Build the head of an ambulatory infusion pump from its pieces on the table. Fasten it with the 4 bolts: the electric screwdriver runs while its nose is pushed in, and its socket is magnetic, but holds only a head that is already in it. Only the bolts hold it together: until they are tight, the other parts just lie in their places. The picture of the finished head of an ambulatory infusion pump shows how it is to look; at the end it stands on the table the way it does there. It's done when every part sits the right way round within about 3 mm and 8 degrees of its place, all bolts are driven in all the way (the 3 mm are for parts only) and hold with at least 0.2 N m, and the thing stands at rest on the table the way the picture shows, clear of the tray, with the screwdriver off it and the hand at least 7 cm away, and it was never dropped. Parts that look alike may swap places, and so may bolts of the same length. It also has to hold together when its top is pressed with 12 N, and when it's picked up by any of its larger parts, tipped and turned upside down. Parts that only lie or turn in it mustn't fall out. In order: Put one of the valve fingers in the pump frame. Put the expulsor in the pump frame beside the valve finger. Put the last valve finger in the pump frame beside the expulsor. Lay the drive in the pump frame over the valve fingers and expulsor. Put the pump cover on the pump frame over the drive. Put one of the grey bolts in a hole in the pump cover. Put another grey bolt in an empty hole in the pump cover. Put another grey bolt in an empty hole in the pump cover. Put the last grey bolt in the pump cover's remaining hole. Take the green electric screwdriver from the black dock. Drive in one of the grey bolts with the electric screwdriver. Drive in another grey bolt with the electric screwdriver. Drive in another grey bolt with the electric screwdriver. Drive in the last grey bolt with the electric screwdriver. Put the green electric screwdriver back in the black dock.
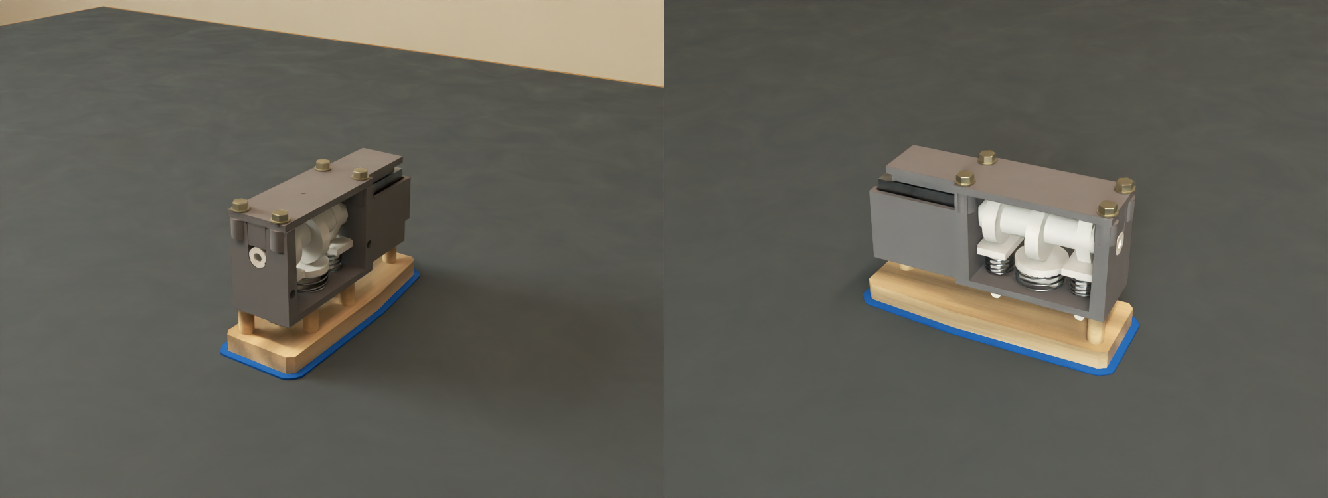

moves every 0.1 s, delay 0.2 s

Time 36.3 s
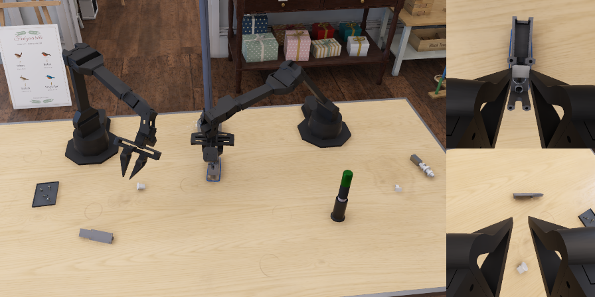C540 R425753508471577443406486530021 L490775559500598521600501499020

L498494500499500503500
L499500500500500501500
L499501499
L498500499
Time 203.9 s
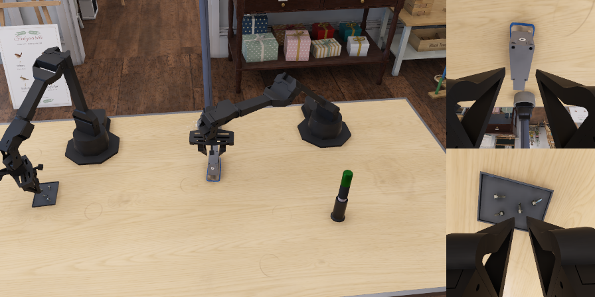C540 R339784520514599503541497409016 L490766554500594533400500500042

R504514500
R503509500
R503506499
R502503499
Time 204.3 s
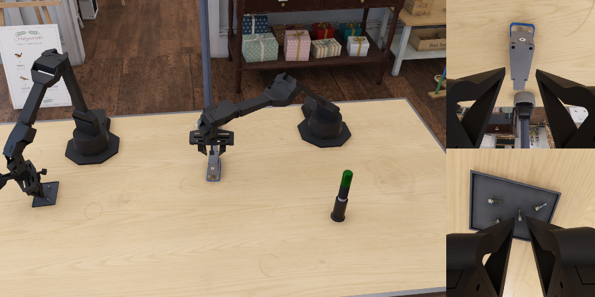C540 R340790521514599503540497408016 L490766554500594533400500500042

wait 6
R501500499
R499498497499500501500
R498496497498500501484
R498495496
R498495496
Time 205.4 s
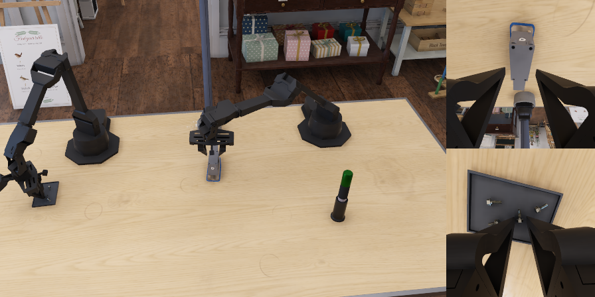C540 R340790521514599503540497408013 L490766554500594533400500500042

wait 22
R498493495 L500489498499499502500
R497489494497500502500 L502482497497497503500
R497484494497499502500 L506479495496493503514
R498477494 L511476492495489504500
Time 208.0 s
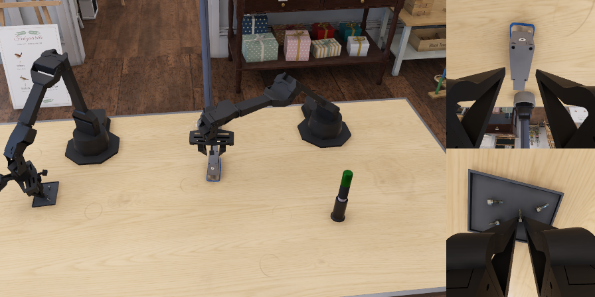C540 R340790521514599503540498408008 L490766554500594533400500500042

R503472495496496501500 L515473489494485504500
R510471498495494500500 L521474486494481503500
R518473499494490499500 L525477485494478502500
R526476500492486498500 L527478485494476502500
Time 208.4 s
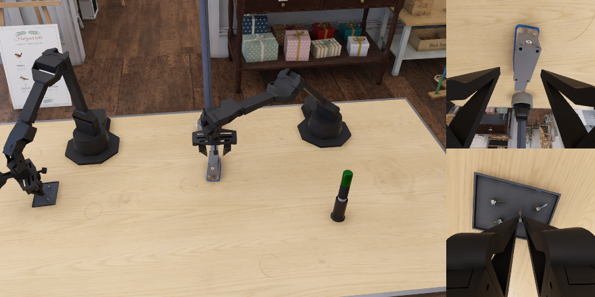C540 R341786521514599503542497409008 L493765552497595531401500488056

R534481502491482497500 L527478486493476502500
R538485503490480497500 L527478486494476502500
R541488503490478497500 L527479486494476502500
R542489503489478497500 L528479486494476502500
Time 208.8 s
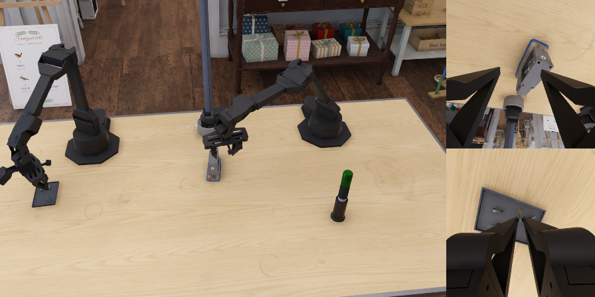C540 R349780522517599499556490418008 L502764548491596525408502462056

R542489503489478497500 L529479486494476502500
R542489504489478497500 L528479486494476502500
R542490504489478497500 L528480486494476502500
R543490504489478496500 L528481486494476502500
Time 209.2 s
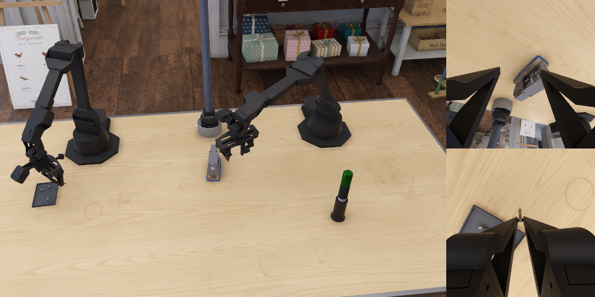C540 R362778524522597495574480436008 L511762544487597519421501438056

R543490504488478496500 L528481486494476503500
R544490504488478496500 L528480486494476503500
R544490505488478496500 L529480485494476503500
R544490505488478496500 L529481485495476503500
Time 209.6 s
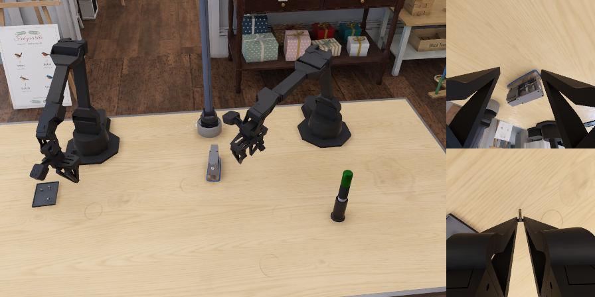C540 R376776526528596491587471459008 L520760540484598511441500419056

R544490505488478496500 L529481486495476503500
R544490505488478496500 L529482486495476503500
R545489505488478495500 L529482486494476503500
R545489505488478495500 L529482486494476503500
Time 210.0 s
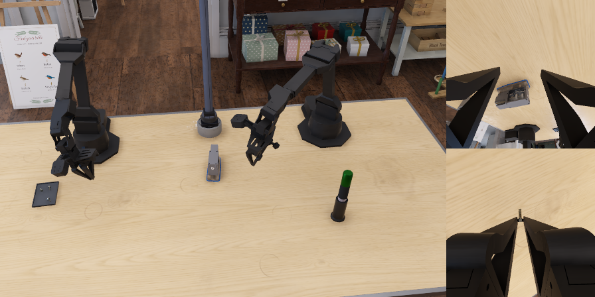C540 R389774528534593488592464486008 L529758536481598504465497406056

R541489504488480495500 L529482486494476504500
R535488502489484496500 L530482486494476504500
R530488500490487496500 L530482485494476504500
R526487499491489497500 L530482485494476504500
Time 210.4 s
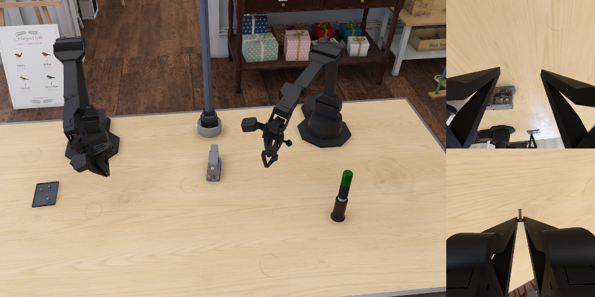C540 R403772530542590488591460513008 L538757532480598496492494401056

R529488499491487496500 L530482486494476504500
R536489500490484496500 L530482486494476504500
R543489500489481495500 L530482486494476504500
R547490502488480495500 L530483486494476505500
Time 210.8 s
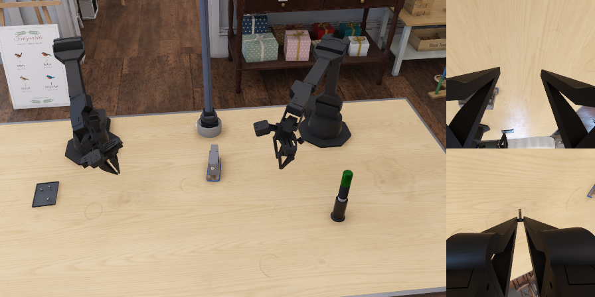C540 R412771532546588487586459529008 L548755528480597487520491402056

R548488502488479494500 L530483486494476505500
R549487503487479493500 L531483486494476505500
R550486503487479493500 L531482486494476505500
R551486503487480493500 L531482486494477505500
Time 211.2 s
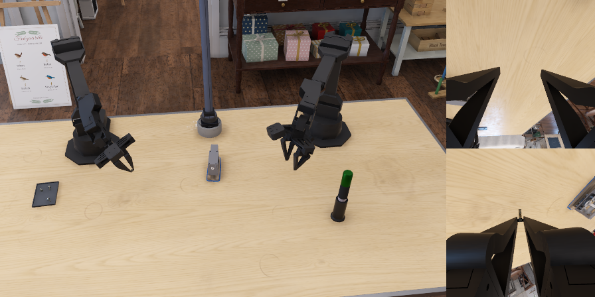C540 R425769534553584490574460553008 L557753524482596479546490412056

R551486503488480493500 L531482486493477505500
R551486504487480493500 L531483486493477505500
R552486504487480492500 L532483486493476506500
R552485505487480492500 L532482486493477506500
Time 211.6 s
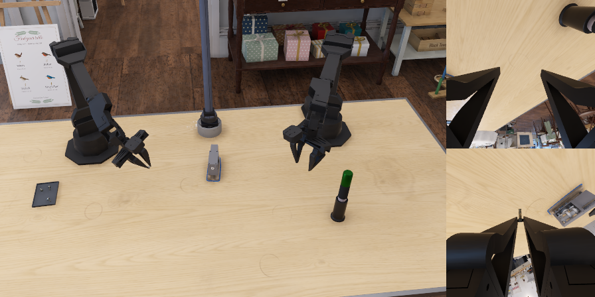C540 R440766537560579493556464574008 L567751520484595472568490427056

R553485505487480492500 L532482486493477506500
R553485505487481492500 L532482486493477506500
R554485505487481491500 L532482486492477506500
R554484505487481491500 L533482486492477506500
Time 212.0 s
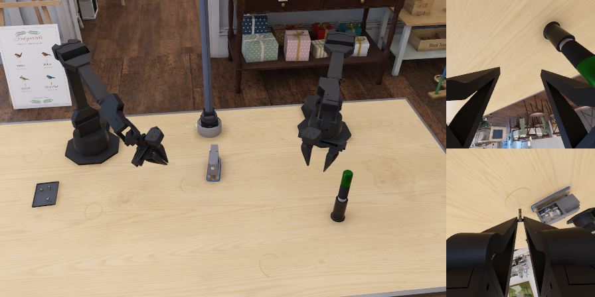C540 R456764540567574498534472590008 L577749516487593464585492448056

R554484506488481490500 L532480486491477507500
R555483507488481490500 L532477484491477507500
R554484508488481490500 L530476485490479506500
R553486509489482491500 L527477486491482505500
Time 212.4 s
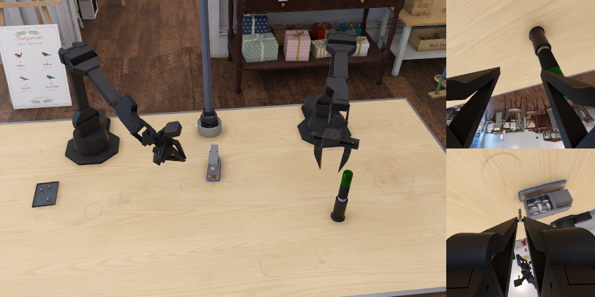C540 R472761542573568504510483598008 L587746511492590457596496473056

R548489508490484491500 L522478488491486504500
R541493506492487492500 L516482490493490503500
R533497503494491494500 L510484492494493502500
R525501501496495496500 L506485494
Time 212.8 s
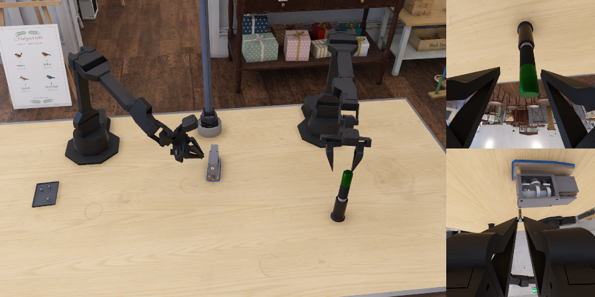C540 R487760545577563511489496599008 L595745508496587452600500493056

R518503500 L503486495496498501500
R513502500
R510499499
R508496498
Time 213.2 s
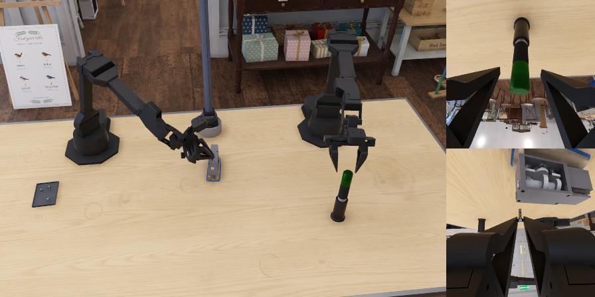C540 R493763546577562514483500599008 L597744507498587450600501497056

R507494498
hold
hold
hold
